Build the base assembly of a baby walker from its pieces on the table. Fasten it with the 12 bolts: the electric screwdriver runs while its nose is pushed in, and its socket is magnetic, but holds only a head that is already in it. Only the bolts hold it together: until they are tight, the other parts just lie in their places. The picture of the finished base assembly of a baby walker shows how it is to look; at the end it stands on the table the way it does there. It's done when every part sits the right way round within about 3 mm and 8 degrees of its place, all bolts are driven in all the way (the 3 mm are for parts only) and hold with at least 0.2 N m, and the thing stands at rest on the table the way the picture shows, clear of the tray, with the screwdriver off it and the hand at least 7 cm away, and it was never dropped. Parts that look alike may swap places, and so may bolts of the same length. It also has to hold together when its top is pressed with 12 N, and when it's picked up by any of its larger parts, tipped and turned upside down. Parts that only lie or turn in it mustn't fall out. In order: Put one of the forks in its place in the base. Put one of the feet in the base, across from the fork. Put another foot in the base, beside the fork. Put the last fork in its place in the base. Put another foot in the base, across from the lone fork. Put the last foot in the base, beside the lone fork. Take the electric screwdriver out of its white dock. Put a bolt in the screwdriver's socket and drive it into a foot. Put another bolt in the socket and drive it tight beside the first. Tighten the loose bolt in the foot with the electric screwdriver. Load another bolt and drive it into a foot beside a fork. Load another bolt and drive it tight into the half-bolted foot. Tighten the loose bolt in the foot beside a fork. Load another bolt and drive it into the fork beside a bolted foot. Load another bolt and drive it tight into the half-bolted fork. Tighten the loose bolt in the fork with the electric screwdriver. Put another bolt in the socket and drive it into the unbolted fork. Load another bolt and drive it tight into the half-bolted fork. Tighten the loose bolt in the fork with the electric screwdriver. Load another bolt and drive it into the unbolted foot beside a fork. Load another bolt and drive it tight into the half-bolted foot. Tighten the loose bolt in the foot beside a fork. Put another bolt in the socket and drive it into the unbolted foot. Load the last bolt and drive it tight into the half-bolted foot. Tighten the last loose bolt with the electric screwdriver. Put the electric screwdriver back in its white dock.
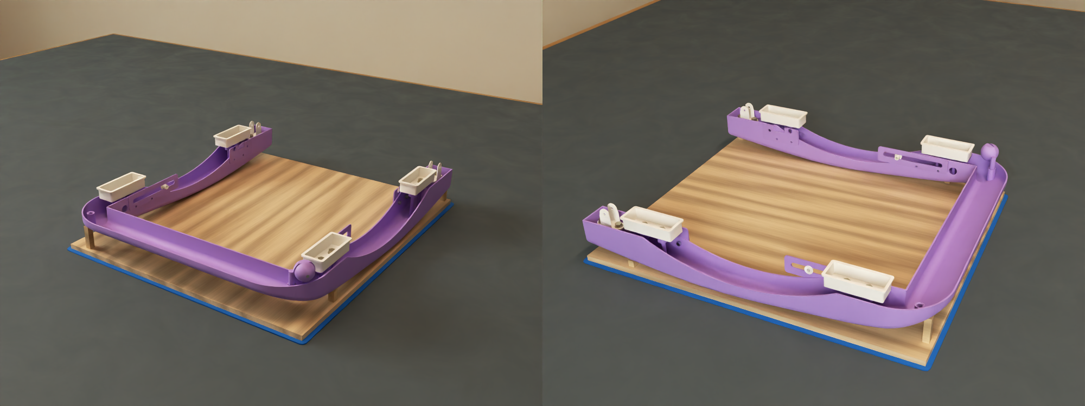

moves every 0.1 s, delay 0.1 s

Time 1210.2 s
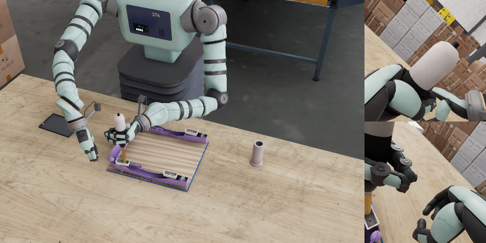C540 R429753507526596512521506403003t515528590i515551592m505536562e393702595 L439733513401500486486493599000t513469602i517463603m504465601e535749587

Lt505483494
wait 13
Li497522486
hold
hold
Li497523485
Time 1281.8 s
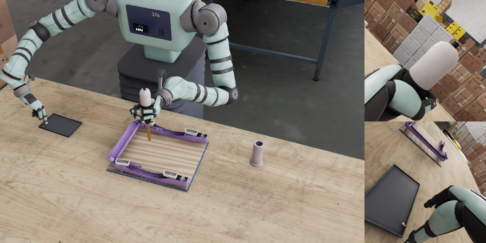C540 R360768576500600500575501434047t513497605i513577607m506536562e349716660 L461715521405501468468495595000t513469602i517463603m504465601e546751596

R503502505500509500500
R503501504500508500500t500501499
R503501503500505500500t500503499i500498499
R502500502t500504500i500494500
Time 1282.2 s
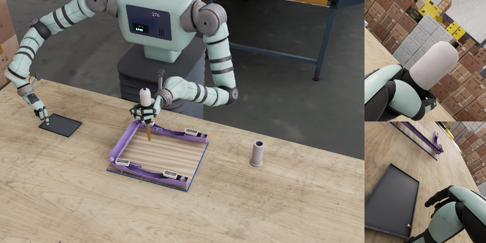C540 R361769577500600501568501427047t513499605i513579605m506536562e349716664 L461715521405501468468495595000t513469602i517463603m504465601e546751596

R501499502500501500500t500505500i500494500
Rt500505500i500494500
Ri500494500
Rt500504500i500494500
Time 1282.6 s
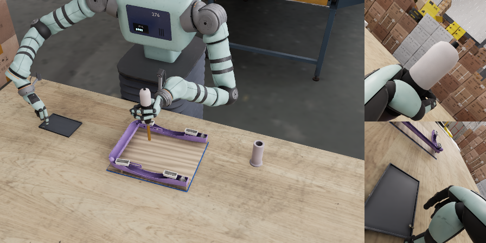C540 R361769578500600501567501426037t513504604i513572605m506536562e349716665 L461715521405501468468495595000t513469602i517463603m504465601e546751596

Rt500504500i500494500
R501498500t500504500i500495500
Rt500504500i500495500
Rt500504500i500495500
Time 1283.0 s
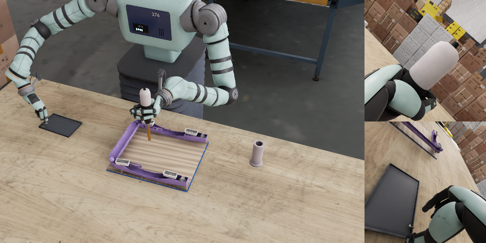C540 R361769577500600501567501426029t513509604i513565605m506536562e349716664 L461715521405501468468495595000t513469602i517463603m504465601e546751596

Rt500505500i500496500
Ri500496500
Rt500504500i500496500
Rt500504500i500496500
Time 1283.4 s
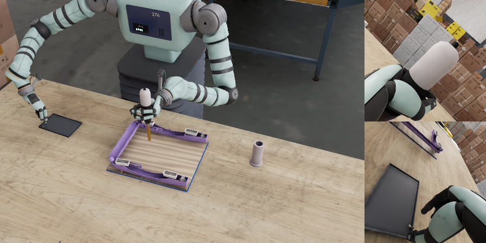C540 R361769577500600501567501426022t513514604i513560605m506536562e349716664 L461715521405501468468495595000t513469602i517463603m504465601e546751596

Rt499504500i499496500
Rt499505500i499496500
Rt500505500i500496500
Rt500505500i501495500
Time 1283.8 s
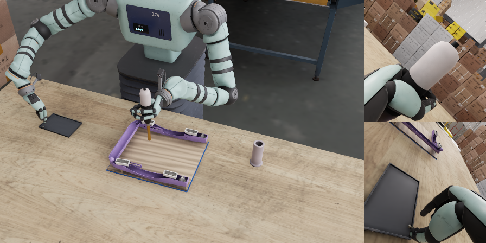C540 R361769577500600501567501426015t513518604i512555605m506536562e349716664 L461715521405501468468495595000t513469602i517463603m504465601e546751596

Rt500505500i501495500
Rt500505500i501495500
Rt500505500i500495500
R500500501t500505500i500495500
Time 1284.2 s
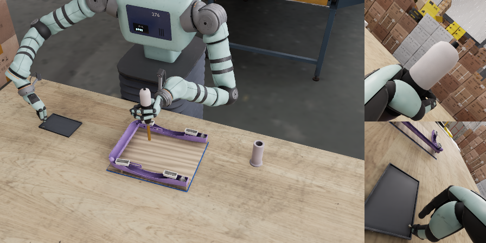C540 R361769577500600501567501426006t513524605i514549605m506536562e349716664 L461715521405501468468495595000t513469602i517463603m504465601e546751596

R499502500t500505500i500495500
R499504499t500505500i501495500
R498506498499500500500t500505500
R498507498t500505500
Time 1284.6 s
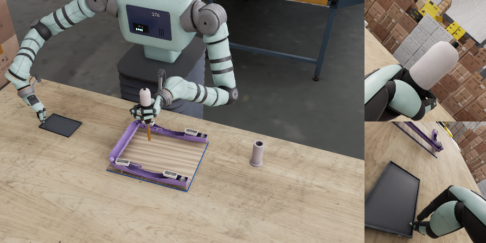C540 R361771577500600500567500426000t513530605i514544606m506536562e350717664 L461715521405501468468495595000t513469602i517463603m504465601e546751596

R499507499t500505500
R500506500i500498500
R500505500t500505498i501494498m500500499
R501503501t500507497i501492497m500500497
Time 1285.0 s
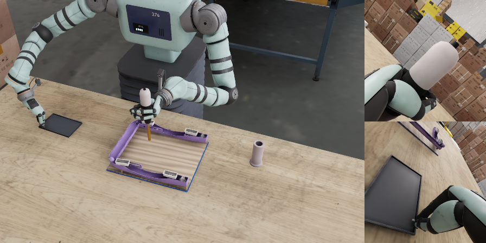C540 R360775576500600500567500426000t513533605i514542605m506536562e351719663 L461715521405501468468495595000t513469602i517463603m504465601e546751596

R501502501t500506498i500495498
R501501501t500505499i500498500
R501500501
R502500501m500500501
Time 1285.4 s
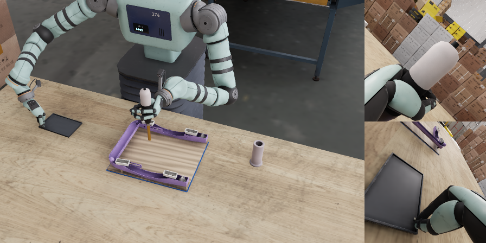C540 R360776576500600500567500426000t512532605i514541605m506537559e352720663 L462715521405501468468495595000t513469602i517463603m504465601e546751596

R503500502t501509497i501494498m500500499
R504500503m500500498
R505500504m500500497
R505500505
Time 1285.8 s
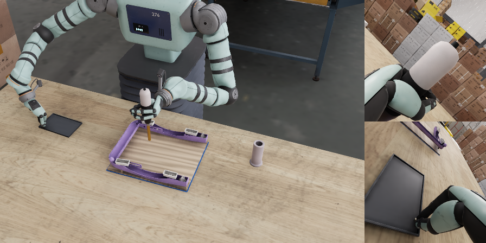C540 R361777577500600500567500426000t512534605i514542605m506537558e352720663 L461715521405501468468495595000t513469602i517463603m504465601e546751596

R505499505m500500498
R505498505m500501498
R505498505
R506498505t501505499i501496499
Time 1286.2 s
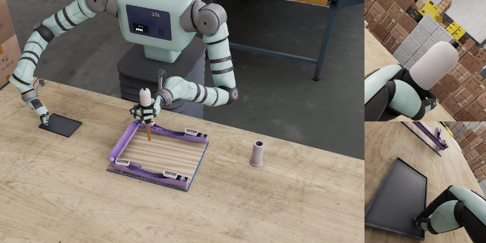C540 R363777579500600500567500426000t512536604i514541605m506537555e352720666 L461715521405501468468495595000t513469602i517463603m504465601e546751596

R505498505t501504499i500497499m500500502
R505498505t501503499i500498499m500499503
R506498505t501502500i500499500m500499504
R505498504t501502500i500500501m500500504
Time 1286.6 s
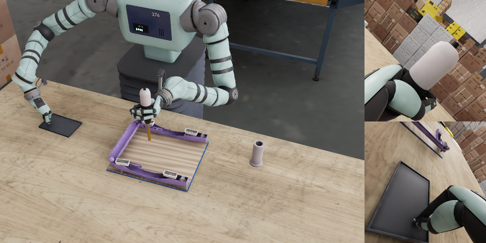C540 R365777580500600500567500426000t511535604i514540605m506537557e351720667 L461715521405501468468495595000t513469602i517463603m504465601e546751596

R504498503t501501500i499502501
R503497502t501505498i500497499m500500502
R502497502t502508498i501493498m500500499
R501495501m500500497
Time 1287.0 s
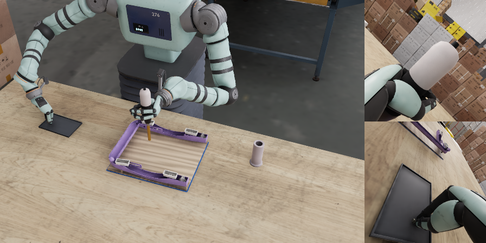C540 R366776581500600500567500426000t512536604i514542605m506537561e351720668 L461715521405501468468495595000t513469602i517463603m504465601e546751596

R501492501t501505498i501495498
R501489501t501503499i500498499
R500486501t502504499i501497499m500500501
R500484502t502506498i501494498m499500500
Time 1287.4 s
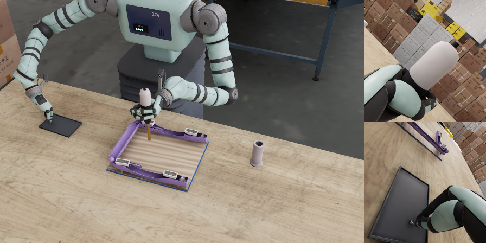C540 R366773582500600500567500426000t511536605i514542605m506537558e350718669 L461715521405501468468495595000t513469602i517463603m504465601e546751596

R501483502m500500499
R501486501t501505498i500495498m500500498
R501490501t501503499i500496499m500500499
Rt502505498i501495498m500500501
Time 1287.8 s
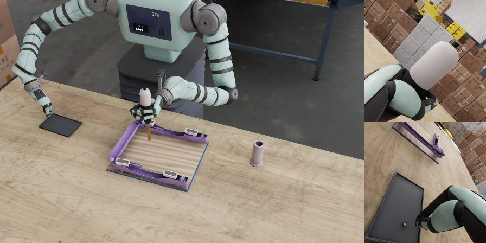C540 R366767582500600500567500426000t511536604i514541605m505537557e349714670 L461715521405501468468495595000t513469602i517463603m504465601e546751596

Rt502506498m500500501
R501498501t501501500i500501500
Rt502501500m500500502
Rm500500503
Rm500500503
Rm500500503
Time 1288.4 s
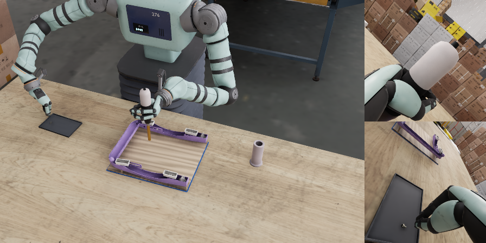C540 R366767582500600500567500426000t512534605i515540604m505537559e348714670 L461715521405501468468495595000t513469602i517463603m504465601e546751596

hold
Rt501501500i499504501 Lt506482493
Rt501491502i499511503
Rt501480502i498529503
Rt501466500i499539501
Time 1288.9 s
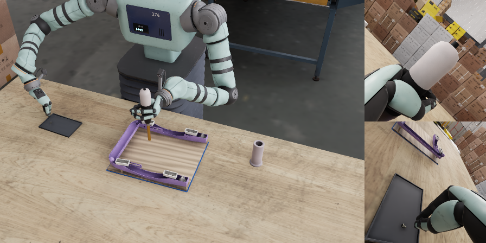C540 R366767582500600500567500426000t512532606i514543605m505537562e348714670 L461715521405501468468495595000t513469602i517463603m504465601e546751596

Rt500464497i499536497
Rt500474496i500523496
Ri500513497
hold
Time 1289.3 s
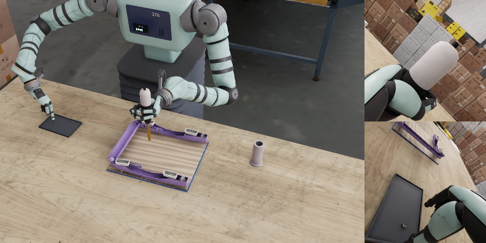C540 R366767582500600500567500426052t513495605i513582606m505537562e348714670 L461715521405501468468495595000t513469602i517463603m504465601e546751596

hold
hold
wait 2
Rt500501500i500494501
Rt500507501i500488497
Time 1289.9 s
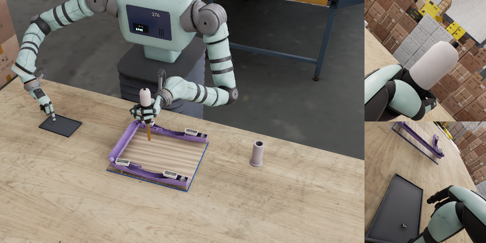C540 R366767582500600500567500426061t512490603i513589604m505537562e348714670 L461715521405501468468495595000t513469602i517463603m504465601e546751596

Rt500510499i500484490
Rt500512494i500487487
Rt500513487i500490490
Rt500510488i501490496
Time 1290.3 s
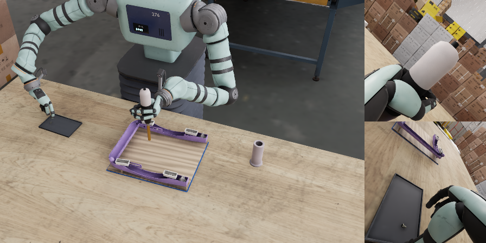C540 R366767582500600500567500426041t513500603i513571596m505537562e348714670 L461715521405501468468495595000t513469602i517463603m504465601e546751596

Rt500510492i501490499
Rt501509497i502488500
Rt501510499i501489500
Rt502510499i501495500
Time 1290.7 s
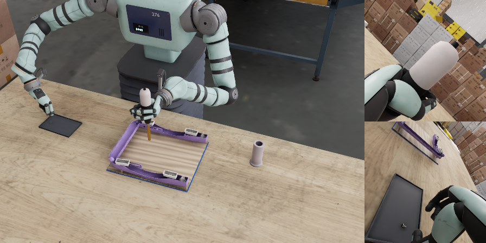C540 R366767582500600500567500426021t513514591i514558592m505537562e348714670 L461715521405501468468495595000t513469602i517463603m504465601e546751596

Rt501508500i500496500
Rt501506500
Rt500503500i500499500
Rt500501498i501493497m500500499
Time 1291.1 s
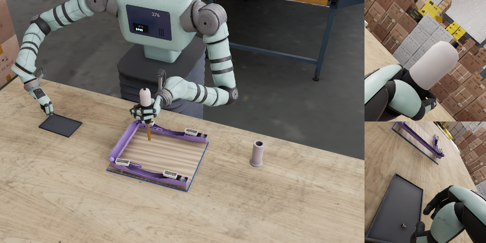C540 R366767582500600500567500426008t515524591i515552592m505537562e348714670 L461715521405501468468495595000t513469602i517463603m504465601e546751596

Rt500508496i502488494m500500497
Rt501514492i503484490
Rt501512494i502490494m500500497
Rt500498502i498509505m500500502
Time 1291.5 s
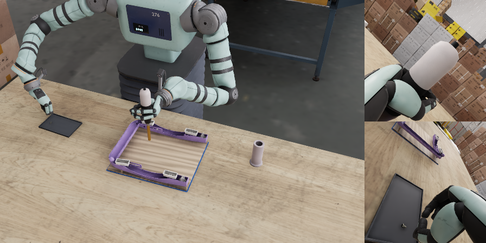C540 R366767582500600500567500426000t515531587i517541587m505537560e348714670 L461715521405501468468495595000t513469602i517463603m504465601e546751596

Rm500499503
Rt500496503
Rm500500502
hold
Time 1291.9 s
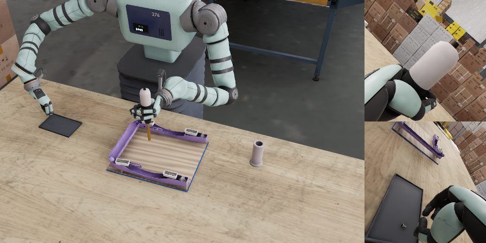C540 R366767582500600500567500426000t515530589i515549591m505536562e348714670 L461715521405501468468495595000t513469602i517463603m504465601e546751596

hold
Lt505482493
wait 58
Lt506482493
hold
hold
hold
hold
hold
hold
hold
hold
hold
hold
hold
hold
hold
hold
R501499500500501500500
R501499500500503500500
R501499501500506500500
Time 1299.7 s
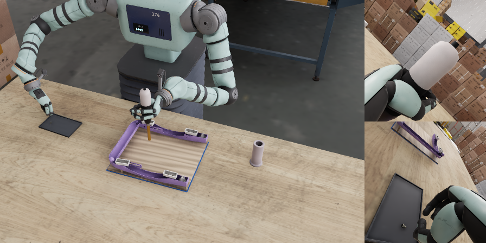C540 R366767582500600500566500425002t515529590i515550592m505536563e348714670 L461715521405501468468495595000t513469602i517463603m504465601e546751596

R501500503500509500500
R501500503500512500500
R502501503500516500500
R502502503500518501500
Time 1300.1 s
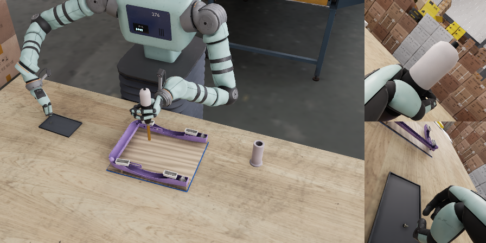C540 R366768582500600500553500415002t515529590i515550592m505536563e348714672 L461715521405501468468495595000t513469602i517463603m504465601e546751596

R502502504500518501500
R502502503499518500500
R502503503499518500500
R501503503500518500500
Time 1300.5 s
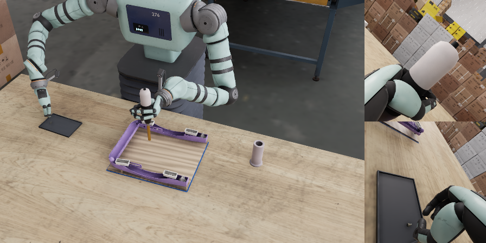C540 R367770583500600500527500404002t515529590i515550592m505536563e349714676 L461715521405501468468495595000t513469602i517463603m504465601e546751596

R501502503500519500500
R501501503499519500500
R501500502499518499500
R501500502499518499500
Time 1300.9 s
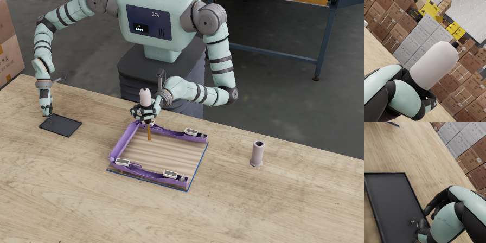C540 R367771584500600500499500400002t515529590i515550592m505536563e352718680 L461715521405501468468495595000t513469602i517463603m504465601e546751596

R502500502499518499500
R502501503498518499500e515521503
R502500502498518499500
R501500502499518499500
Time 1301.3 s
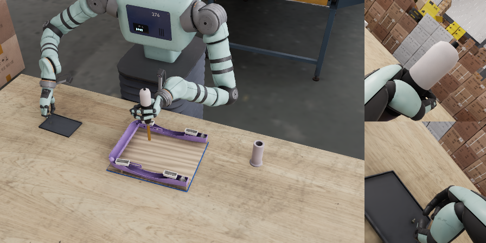C540 R367772585502600497472498404002t515529590i515550592m505536563e357726681 L461715521405501468468495595000t513469602i517463603m504465601e546751596

R501500502498518499500
R501500502498519499500
R501500502499519499500 Lt505482493
R502500502499518499500 Li497521487
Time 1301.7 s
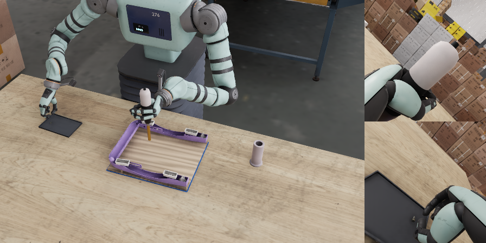C540 R367772585503600494445497416002t515529590i515550592m505536563e363734681 L461715521405501468468495595000t513469602i517463603m504465601e546751596

R502500502499518499500
R502500501499518499500
R501501501498518500500 Lt505483494
R501501502498518500500 Lt505484494
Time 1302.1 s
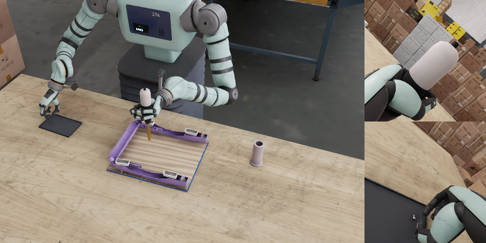C540 R368773586504600491424497435002t515529590i515550592m505536563e372742679 L462715521405501468468495595000t514468601i518462604m504465601e546751596

R501500502499518499500
R501500502499518499500
R501500502499518499500 Lt504484494
R502500502499518499500e523512487 Li497523485
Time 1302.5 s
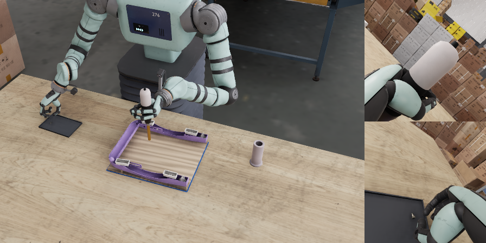C540 R368774586502599488409497458002t515529590i515550592m505536563e382749675 L462715521405501468468495595000t514468601i518462604m504465601e546751596

R502500502498518499500
R501500502498519499500
R501500502499519499500
R501501501499518499500
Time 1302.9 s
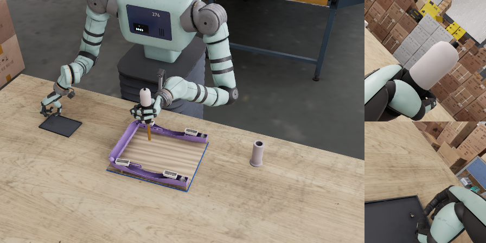C540 R368775587501599485401499486002t515529590i515550592m505536563e393754669 L462715521405501468468495595000t514468601i517463604m504465601e546751596

R501502501499517500500e516503485
R501502500499514500500e507501488
R500502500499511499500
R499502499499507499500e502500492
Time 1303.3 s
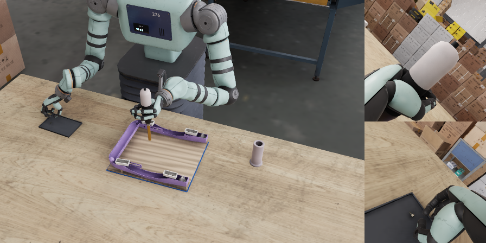C540 R368776586498599483400500509002t515529590i515550592m505536563e401756663 L462715521405501468468495595000t514468601i517463603m504465601e546751596

R499501499500504500500
R499500500
R500499500
hold
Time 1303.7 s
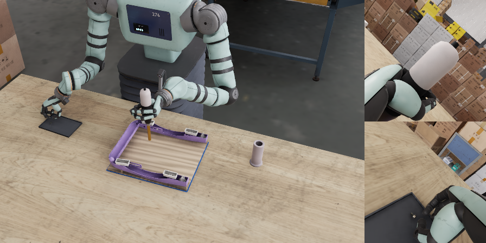C540 R368777586498599483401500515002t515529590i515550592m505536563e402756661 L462715521405501468468495595000t514468601i517463603m504465601e546751596

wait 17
R500499501
R499499499
R499500497499501500500
R498501494
R497502493499501501500
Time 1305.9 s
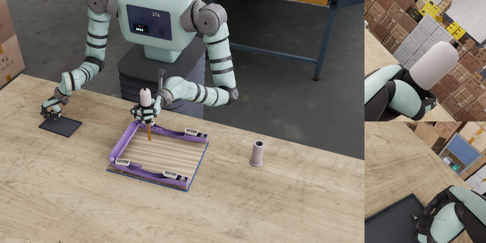C540 R367777584498598483401500516002t515529590i515550592m505536563e401756659 L462715521405501468468495595000t513469601i517463603m504465601e546751596

R497504496
R498504499500501500500
R500503500
R500503501
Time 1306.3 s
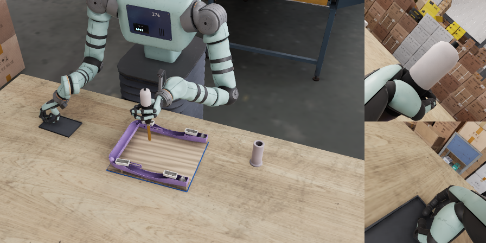C540 R366779582497598483401500517002t515529590i515550592m505536563e400756658 L462715521405501468468495595000t513469601i517463603m504465601e546751596

R500503502 Lt504484495
R500502501
R501501501
Lt505483494
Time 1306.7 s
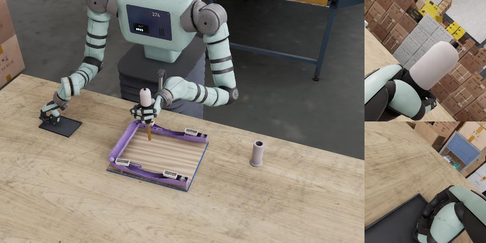C540 R366781582497598483401500517002t515529590i515550591m505536563e400756659 L462715521405501468468495595000t513469602i517463603m504465601e546751596

Rt500500501
hold
hold
Ri500501501
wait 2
Rt499499501
hold
Rt499498501
Rt500503501i500497501
Rt500504500i500495500
R500501501
